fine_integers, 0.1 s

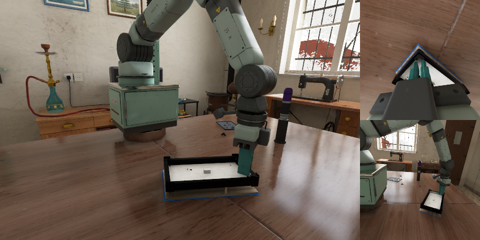R 519 61 60, -1 0 -100, 42 -91 0, 8. Camera 793 -322 307, -81 53 -27, 54 84 2
51912,6082,5956,-30664,-6779,77,849

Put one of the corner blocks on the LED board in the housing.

52307,6231,5957,-30670,-6765,79,924
